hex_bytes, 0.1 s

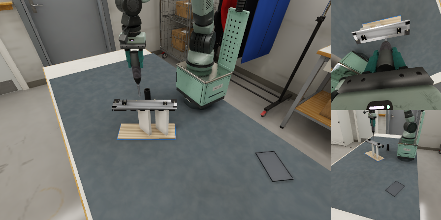R -123 339 699, 1 100 0, -100 1 0, 37. Camera 1482, 0 65 76, 100 0 0

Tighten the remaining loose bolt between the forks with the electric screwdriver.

8047337F7800800800B5C
